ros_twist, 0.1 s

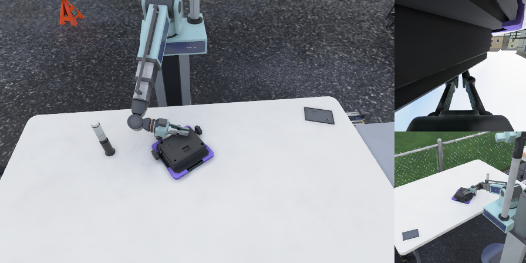R 600 73 96, 17 97 -17, -98 18 2, 6. Base. Camera 1258 71 949, -61 5 -79, 9 100 0

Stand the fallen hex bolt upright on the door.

twist: {linear: {x: 0.000, y: 0.000, z: -0.010}, angular: {x: 0.05, y: -0.08, z: 0.00}}
gripper: {position: 0.007}
cmd_vel: {linear: {x: 0.000, y: 0.000}, angular: {z: 0.00}}
